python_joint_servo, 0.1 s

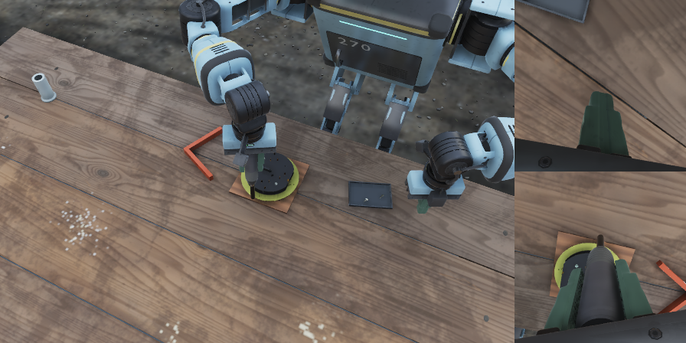R joints 127 24 -90 77 -84 95 25, 590 -132 203, 0 0 -100, 48 -88 0, 31. L joints 117 55 -90 114 88 -88 -96, 471 259 113, 0 0 -100, -42 91 0, 0. Torso joints 368. Base. Camera 1141 179 1068, -51 -27 -82, -44 90 -3
right.servo_j([2.225, 0.417, -1.562, 1.346, -1.466, 1.658, 0.435])
right.gripper.move(0.031)
left.servo_j([2.050, 0.958, -1.576, 1.986, 1.536, -1.543, -1.674])
left.gripper.move(0.000)
torso.move(0.368)
base.move(0.000, 0.000, 0.000)

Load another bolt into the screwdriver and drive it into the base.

right.servo_j([2.227, 0.413, -1.562, 1.345, -1.466, 1.660, 0.438])
right.gripper.move(0.000)
left.servo_j([2.049, 0.963, -1.576, 1.987, 1.535, -1.541, -1.678])
base.move(0.000, -0.018, 0.000)
